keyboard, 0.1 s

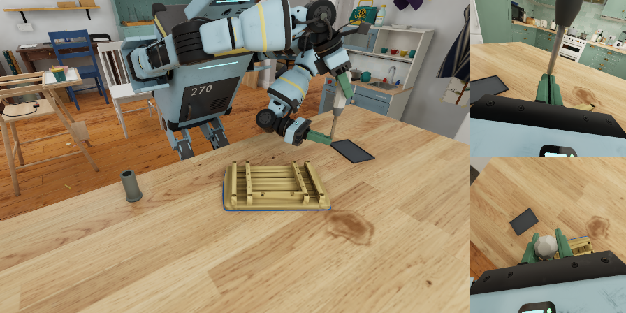R 304 222 666, 52 85 -5, -9 0 -100, 30. L 285 381 671, 84 8 -53, -53 0 -85, 2. Base. Camera 506, -1 55 84, 100 1 0

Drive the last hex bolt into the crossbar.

R> f3 x30 L> x2
